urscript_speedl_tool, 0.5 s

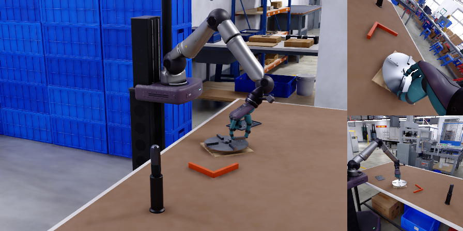R 265 634 1806, -1 100 -3, -95 -2 -31, 30, tips 15 17 124, 15 78 125, 6 45 63, -10 42 56, -21 42 51. Base. Camera 682, 0 29 96, 100 1 0

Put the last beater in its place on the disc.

speedl(in_tool([-0.004, -0.008, 0.019, 0.03, 0.00, -0.02]), a=5)
rq_move(216)
set_thumb([0.000, 0.000, 0.000])
set_index([0.000, 0.000, 0.000])
set_middle([0.000, 0.000, 0.000])
set_ring([0.000, 0.000, 0.000])
set_little([0.000, 0.000, 0.000])
set_base([0.000, 0.000, 0.000])
